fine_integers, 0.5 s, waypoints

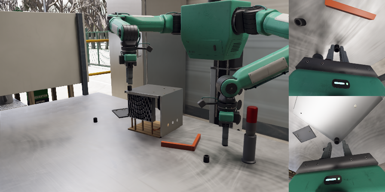R 633 -41 230, 3 -2 -100, 50 87 0, 36. L 521 382 37, 0 -1 -100, -87 -50 1, 19. Camera 1343 864 438, -64 -73 -24, -75 67 -3
63276,-4133,22985,8028,30066,-179,3552,52068,38190,3690,27128,-15695,-5,1854

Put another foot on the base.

64796,-8938,24190,8028,30063,-167,3552,53273,34119,7584,26503,-16806,-72,23
